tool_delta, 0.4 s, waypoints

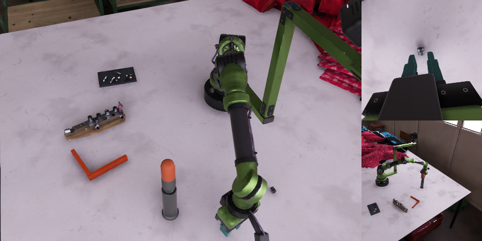R 122 821 443, -8 99 11, 80 0 60, 24. Camera 858, -1 70 71, 100 1 0

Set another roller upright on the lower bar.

R499500523
